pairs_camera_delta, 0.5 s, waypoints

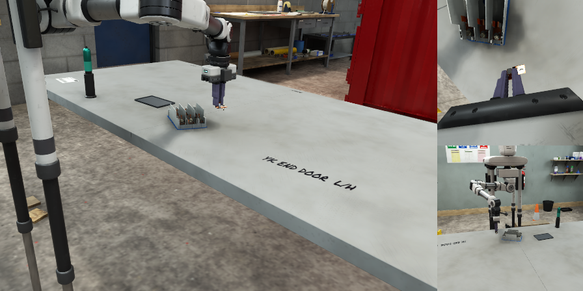R -2 -146 1265, -4 93 37, 76 -22 62, 9. Base. Camera 1210, 4 -92 -38

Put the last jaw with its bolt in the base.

position x=-44 y=-28 z=+58 rotation rx=+1.8 ry=-31.3 rz=-12.6 grip=-9 | base forward=+0 left=+0 turn_left=+0.0
